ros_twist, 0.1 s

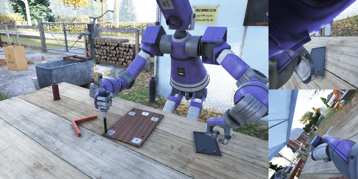R 657 -37 185, -11 99 3, 99 11 1, 0, tips 35 64 103, 20 38 68, 5 37 68, -10 33 62. L 501 344 51, 0 0 -100, 54 84 0, 4, tips 18 -33 106, 18 -61 108, 6 -43 74, -10 -40 66. Base. Camera 1186 430 498, -77 -54 -35, -58 82 0

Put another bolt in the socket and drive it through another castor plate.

right_twist: {linear: {x: 0.000, y: 0.000, z: 0.000}, angular: {x: 0.00, y: 0.00, z: 0.00}}
right_gripper: {position: 0.000}
right_thumb: {thumb_x: 0.000, thumb_y: 0.000, thumb_z: 0.000}
right_index: {index_x: 0.000, index_y: 0.000, index_z: 0.000}
right_middle: {middle_x: 0.000, middle_y: 0.000, middle_z: 0.000}
right_ring: {ring_x: 0.016, ring_y: 0.009, ring_z: 0.008}
left_twist: {linear: {x: 0.000, y: 0.000, z: 0.000}, angular: {x: 0.00, y: 0.00, z: 0.00}}
left_gripper: {position: 0.005}
left_thumb: {thumb_x: 0.000, thumb_y: 0.000, thumb_z: 0.000}
left_index: {index_x: 0.000, index_y: 0.000, index_z: 0.000}
left_middle: {middle_x: 0.000, middle_y: 0.000, middle_z: 0.000}
left_ring: {ring_x: 0.000, ring_y: 0.000, ring_z: 0.000}
cmd_vel: {linear: {x: 0.000, y: 0.000}, angular: {z: 0.00}}
